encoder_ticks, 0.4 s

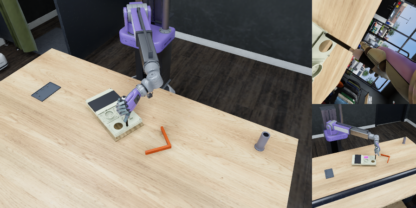R joints -38 91 257 -70 -65 -5, 809 343 186, 42 -86 -30, 87 47 -12, 0, tips 65 95 79, 21 44 87, 5 36 82, -11 34 78, -28 40 74. Torso joints 520. Base. Camera 1425 892 1021, -62 -33 -71, -48 88 1
1612,3085,257,1253,1313,1994,0,65,95,79,21,44,87,5,36,82,-11,34,78,-28,40,74,520,0,0,2048

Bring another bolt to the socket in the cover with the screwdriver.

1613,3084,258,1256,1314,1995,0,64,95,81,21,43,83,5,36,78,-11,33,74,-28,40,73,520,0,0,2048
